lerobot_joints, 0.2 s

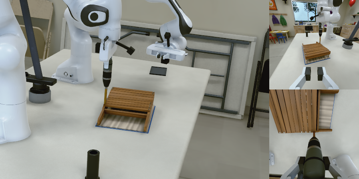R joints 23 -19 25 151 11 46 32, 336 -61 242, 0 0 -100, 11 -99 0, 37. L joints -52 29 30 126 49 93 31, 488 343 194, -20 -98 -7, -98 20 0, 14. Camera 830 -1692 751, -21 92 -34, 97 25 8
{"right_j1.pos": 22.7, "right_j2.pos": -18.5, "right_j3.pos": 25.1, "right_j4.pos": 151.3, "right_j5.pos": 10.8, "right_j6.pos": 46.0, "right_j7.pos": 32.5, "right_grip.pos": 46, "left_j1.pos": -52.4, "left_j2.pos": 29.2, "left_j3.pos": 30.3, "left_j4.pos": 126.3, "left_j5.pos": 48.9, "left_j6.pos": 93.3, "left_j7.pos": 30.8, "left_grip.pos": 17}

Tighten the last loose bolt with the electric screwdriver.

{"right_j1.pos": 22.7, "right_j2.pos": -18.4, "right_j3.pos": 25.1, "right_j4.pos": 151.7, "right_j5.pos": 10.9, "right_j6.pos": 45.3, "right_j7.pos": 32.5, "right_grip.pos": 2, "left_j1.pos": -52.4, "left_j2.pos": 29.2, "left_j3.pos": 30.3, "left_j4.pos": 126.3, "left_j5.pos": 48.9, "left_j6.pos": 93.3, "left_j7.pos": 30.9, "left_grip.pos": 17}
